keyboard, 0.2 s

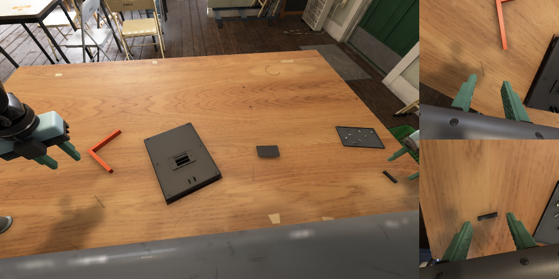R 584 483 248, -1 100 -1, -37 1 93, 55. L -352 376 213, 0 100 0, 89 0 46, 40. Base. Head -6 54. Camera 559, 0 81 59, 100 0 0

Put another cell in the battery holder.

R> d9 f16 s1 q1
